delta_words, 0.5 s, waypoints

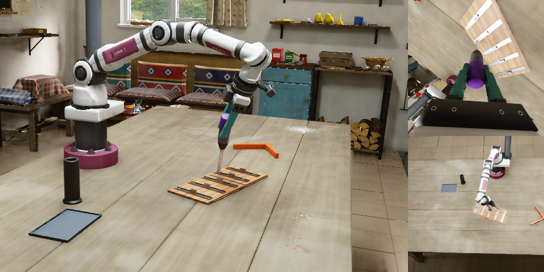R 67 317 1331, -30 88 37, 11 42 -90, 33. Camera 1242, 1 25 97, 100 -4 0

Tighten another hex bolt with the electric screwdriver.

R right 27 up 24 away 2 tipnear 8 ccw 11 tipright 5 close 10
